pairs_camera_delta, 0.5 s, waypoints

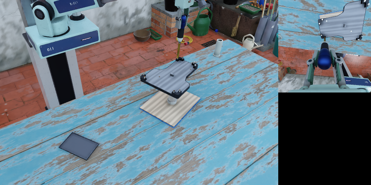R 195 -317 1126, -2 75 66, -72 45 -53, 34. Base. Camera 878, 0 -76 -65

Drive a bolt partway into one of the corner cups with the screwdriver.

position x=+1 y=+3 z=+2 rotation rx=+0.5 ry=-0.2 rz=+0.3 grip=-34
